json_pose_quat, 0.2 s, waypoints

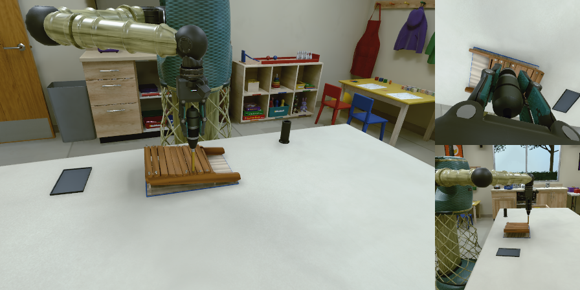R 745 -8 217, 0 -1 -100, 18 -98 1, 35. Base. Camera 1463 4 517, -89 8 -45, 8 100 2
{"arm": {"position": [0.745, -0.008, 0.217], "rotation": [0.004, 0.996, 0.090, -0.001], "gripper": 0.035}, "base": [0.000, 0.000, 0.000]}

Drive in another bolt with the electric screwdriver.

{"arm": {"position": [0.745, -0.008, 0.218], "rotation": [0.000, 0.996, 0.090, 0.001], "gripper": 0.025}, "base": [0.000, 0.000, -0.001]}
